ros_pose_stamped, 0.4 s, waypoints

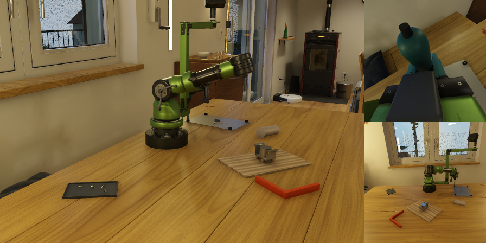R -75 325 897, -78 34 -53, 40 92 -1, 35. Camera 716 -1305 1244, -43 87 -26, 90 45 1
pose: {position: {x: -0.0753, y: 0.3253, z: 0.8970}, orientation: {x: -0.181, y: -0.856, z: -0.096, w: 0.475}}
gripper: {position: 0.0354}

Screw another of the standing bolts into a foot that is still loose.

pose: {position: {x: -0.0752, y: 0.3254, z: 0.8935}, orientation: {x: -0.181, y: -0.855, z: -0.096, w: 0.476}}
gripper: {position: 0.0001}
